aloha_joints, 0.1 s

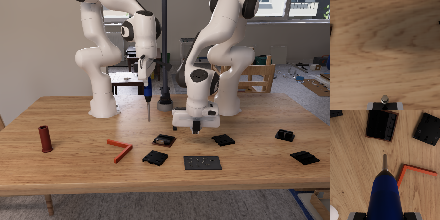R joints 31 -16 6 142 3 54 -45, 411 -90 297, 0 1 -100, 98 -17 0, 35. L joints 10 21 18 130 -1 44 23, 480 116 90, -25 2 -97, 10 100 0, 2. Camera 1541 -49 631, -92 3 -38, 3 100 0
[0.178, 0.366, 0.314, 2.269, -0.013, 0.769, 0.401, 0.03, 0.545, -0.278, 0.105, 2.472, 0.051, 0.938, -0.779, 0.43]

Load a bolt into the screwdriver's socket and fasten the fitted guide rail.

[0.157, 0.363, 0.325, 2.261, 0.148, 0.836, 0.538, 0.06, 0.545, -0.280, 0.105, 2.471, 0.051, 0.940, -0.779, 0.00]
